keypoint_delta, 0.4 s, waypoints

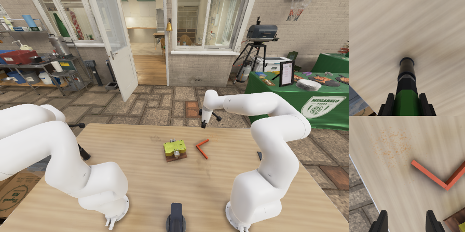R 236 648 649, 1 100 0, -40 0 -92, 50. L -658 627 454, -1 100 -1, 80 0 -60, 32. Camera 816, 0 66 75, 100 0 0

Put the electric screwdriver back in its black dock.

R500500500 L500500499516500488484500512
